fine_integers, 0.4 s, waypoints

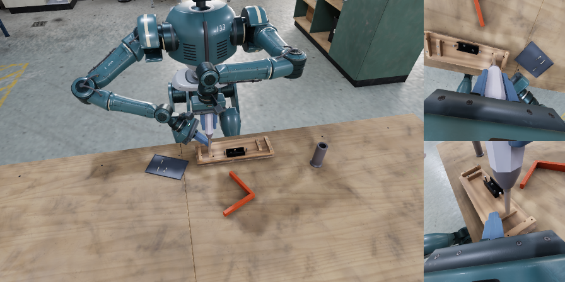R 377 -37 54, 32 75 -58, 92 -39 0, 0. L 413 -35 175, 0 0 -100, 0 -100 0, 29. Base. Camera 1138 -128 819, -70 10 -70, 16 99 -2
37736,-3712,5354,-20156,-13371,-10423,0,41277,-3509,17496,31403,-28,40,2920,0,0,0

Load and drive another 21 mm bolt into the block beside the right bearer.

37778,-3735,5166,-20196,-13385,-10369,0,41351,-3493,18140,31403,-26,29,33,1,-6,-1
